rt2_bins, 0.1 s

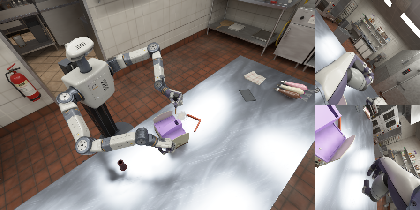R 766 -126 197, 42 -16 -89, 60 79 14, 4, tips 18 33 107, 18 61 108, 6 44 74, -10 40 65, -22 39 60. L 703 92 378, 51 -86 1, -86 -51 -4, 0, tips 18 -33 122, 22 -42 123, 5 -34 118, -10 -39 74, -22 -37 73. Base. Camera 957 -465 1075, -39 54 -75, 85 52 -7

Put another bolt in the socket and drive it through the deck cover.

0 128 128 128 128 128 128 243 128 128 128 128 128 128 128 128 128 128 128 128 128 128 128 128 139 128 129 126 134 255 128 128 128 128 128 128 128 128 128 128 128 128 128 128 128 128 128 128
